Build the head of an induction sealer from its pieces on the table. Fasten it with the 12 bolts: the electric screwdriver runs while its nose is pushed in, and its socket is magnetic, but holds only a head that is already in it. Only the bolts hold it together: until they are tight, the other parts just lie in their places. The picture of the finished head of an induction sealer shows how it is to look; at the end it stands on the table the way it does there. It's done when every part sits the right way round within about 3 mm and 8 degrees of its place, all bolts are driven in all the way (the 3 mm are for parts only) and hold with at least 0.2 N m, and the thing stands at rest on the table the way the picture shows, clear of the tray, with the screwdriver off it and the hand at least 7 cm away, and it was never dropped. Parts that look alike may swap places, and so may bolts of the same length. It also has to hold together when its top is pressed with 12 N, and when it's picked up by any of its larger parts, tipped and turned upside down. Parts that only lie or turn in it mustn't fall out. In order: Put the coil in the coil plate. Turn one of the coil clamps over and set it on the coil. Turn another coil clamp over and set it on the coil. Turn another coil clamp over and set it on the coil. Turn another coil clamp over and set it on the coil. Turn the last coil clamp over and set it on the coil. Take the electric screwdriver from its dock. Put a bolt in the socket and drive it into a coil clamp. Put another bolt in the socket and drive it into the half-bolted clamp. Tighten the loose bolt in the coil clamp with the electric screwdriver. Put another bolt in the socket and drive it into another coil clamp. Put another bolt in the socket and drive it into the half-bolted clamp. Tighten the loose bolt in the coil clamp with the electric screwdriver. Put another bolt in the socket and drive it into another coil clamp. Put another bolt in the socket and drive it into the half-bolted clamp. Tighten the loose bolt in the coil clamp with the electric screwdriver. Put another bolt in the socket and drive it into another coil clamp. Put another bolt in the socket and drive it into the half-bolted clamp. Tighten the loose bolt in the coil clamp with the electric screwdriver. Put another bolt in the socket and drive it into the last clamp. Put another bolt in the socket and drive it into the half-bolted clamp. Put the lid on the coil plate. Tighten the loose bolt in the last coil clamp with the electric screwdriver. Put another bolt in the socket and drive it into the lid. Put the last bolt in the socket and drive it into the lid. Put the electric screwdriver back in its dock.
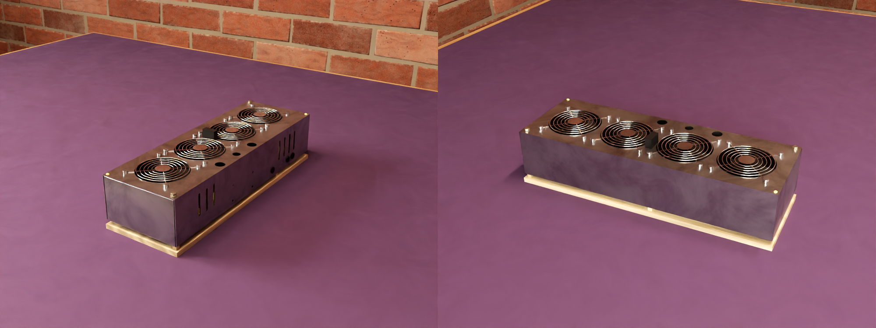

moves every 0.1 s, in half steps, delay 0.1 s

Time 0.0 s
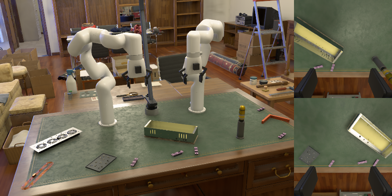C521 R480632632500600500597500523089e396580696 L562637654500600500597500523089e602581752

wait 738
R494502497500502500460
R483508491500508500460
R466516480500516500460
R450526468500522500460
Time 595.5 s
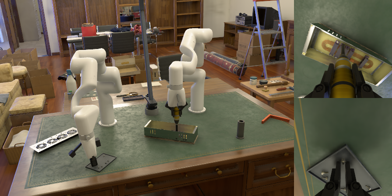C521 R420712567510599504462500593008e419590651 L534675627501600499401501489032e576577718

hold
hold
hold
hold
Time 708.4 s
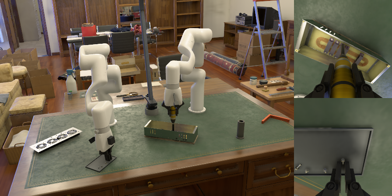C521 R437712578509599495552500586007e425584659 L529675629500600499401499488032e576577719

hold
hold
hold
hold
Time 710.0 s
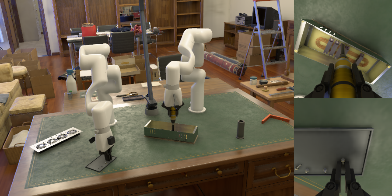C521 R437712578509599495552500586007e425584659 L529676629500600499401499488032e576577719

hold
hold
hold
hold
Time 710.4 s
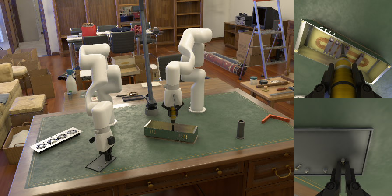C521 R437712578509599495552500586007e425584659 L529676629500600499401500488032e576577719

hold
hold
hold
hold
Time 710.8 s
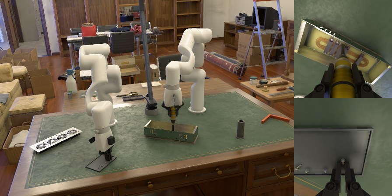C521 R437712578509599495552500586007e425584659 L529676629500600499401500488032e576577719

hold
hold
hold
hold
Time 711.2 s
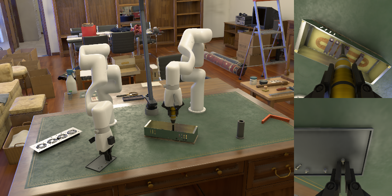C521 R437712578509599495552500586007e425584659 L529676629500600499401500488032e576577719

hold
hold
hold
hold
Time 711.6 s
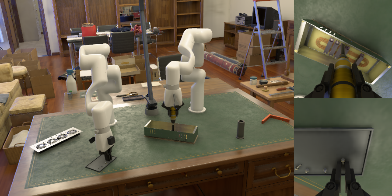C521 R437712578509599495552500586007e425584659 L529676629500600499401500488032e576577719

hold
hold
hold
hold
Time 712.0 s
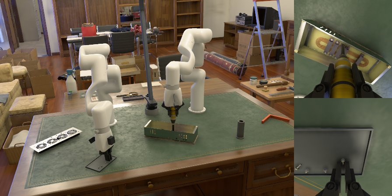C521 R437712578509599495552500586007e425584659 L529676629500600499401500488032e576577719

hold
hold
hold
hold
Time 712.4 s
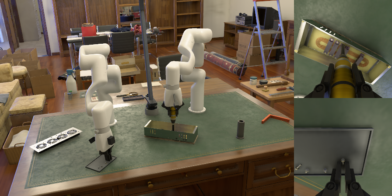C521 R437712578509599495552500586007e425584659 L529676629500600499401500488032e576577719

hold
hold
hold
hold
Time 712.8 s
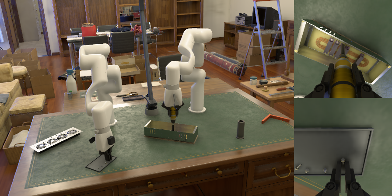C521 R437712578509599495552500586007e425584659 L529676629500600499401500488032e576577719

hold
hold
hold
hold
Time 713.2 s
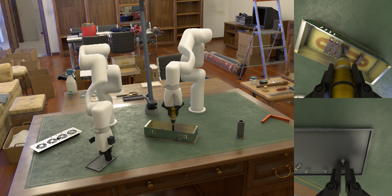C521 R437712578509599495552500586007e425584659 L529676629500600499401500488032e576577719

R498506501499500498495
L501506502
L501502502
L502498499500498500500
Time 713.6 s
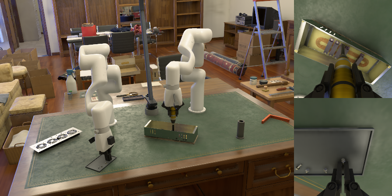C521 R437712578509599494552500586002e425584659 L529675629500600499401500488032e576577719

R502506503 L500498500500494500500
L499496498500492500500
L499494498500494500500
L498492497500496500500
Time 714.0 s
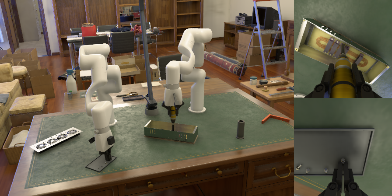C521 R437712578509599494552500586002e425584659 L529675629500600499401500484032e576577719

L498490497
L498488497
hold
hold
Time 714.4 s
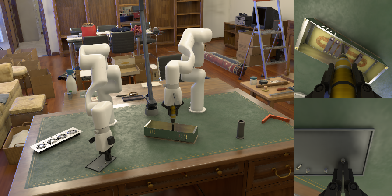C521 R437712578509599494552500586002e425584659 L529673629500600499401500483032e576577719

hold
hold
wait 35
R502498503500498500500 L501492502
R504484503500496500500 L503484505
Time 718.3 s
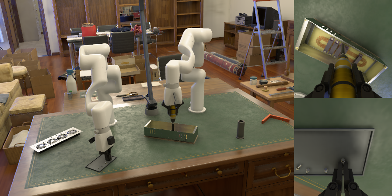C521 R437712578509599494551500586002e425584659 L529673629500600499401500483032e576577719

R512464505501480497500 L509478520
R524448505502458492500 L518486545
R534454511502438487500 L523496561
R540468514501426481500 L525500564
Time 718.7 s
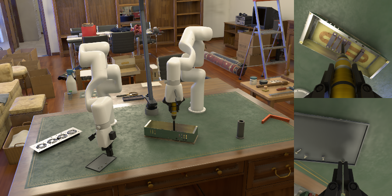C521 R442704579515599498527498596002e424582664 L532671637500600499401499483032e578576728

R545482514497420479500 L520506551
R546492513496418477500 L513514532
R547498515492420474500 L505518513
R546498513490422474500 L502512503
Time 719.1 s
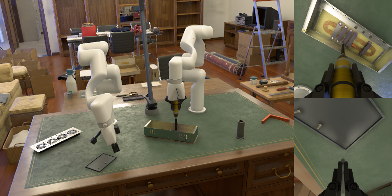C521 R451702582528596507471501596002e422582663 L535673644500600499401500483032e580575734

R546498513486422471500 L501504497
R546498513485422469500 L500502496
R545498514481422467500 L498502497
R546500513478424464500e477514476 L496502500
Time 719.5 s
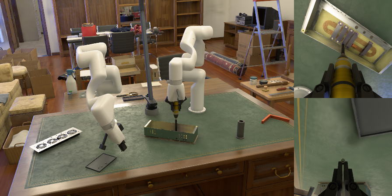C521 R460701585541590517427521566002e420584660 L535674643500600499401500483032e580575733

R547498515477428463500 L497502504
R545498514474430462500 L501502506
R545498514471432461500 L504502503
R543502515470434459500 L505502497
